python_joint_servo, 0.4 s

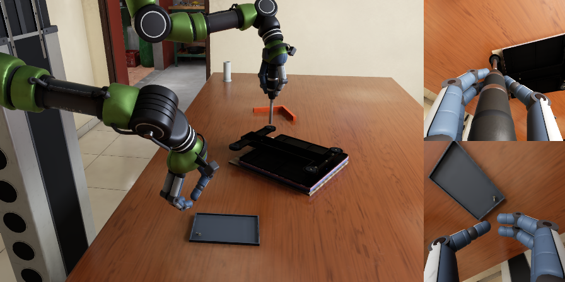R joints -8 -22 100 37 -56 115, 341 -128 74, 0 0 -100, -53 -85 0, 10, tips 0 -14 129, 12 13 130, -12 13 131. L joints 29 5 93 39 -90 104, 488 366 181, -2 0 -100, 64 -77 -1, 19, tips 0 21 145, 12 -17 146, -12 -14 145. Torso joints 783. Base. Camera 512 -728 511, -18 89 -42, 98 19 -2
right.servo_j([-0.142, -0.381, 1.753, 0.638, -0.978, 2.011])
right.gripper.move(0.010)
right.move_thumb(0.000, -0.014, 0.129)
right.move_index(0.012, 0.013, 0.130)
right.move_middle(-0.012, 0.013, 0.131)
left.servo_j([0.500, 0.089, 1.624, 0.678, -1.563, 1.817])
left.gripper.move(0.019)
left.move_thumb(0.000, 0.021, 0.145)
left.move_index(0.012, -0.017, 0.146)
left.move_middle(-0.012, -0.014, 0.145)
torso.move(0.783)
base.move(0.000, 0.000, 0.000)

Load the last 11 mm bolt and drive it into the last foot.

right.servo_j([-0.142, -0.381, 1.751, 0.639, -0.977, 2.011])
left.servo_j([0.499, 0.095, 1.672, 0.679, -1.605, 1.852])
left.gripper.move(0.004)
left.move_thumb(0.000, -0.011, 0.129)
left.move_index(0.012, 0.012, 0.132)
left.move_middle(-0.012, 0.007, 0.135)
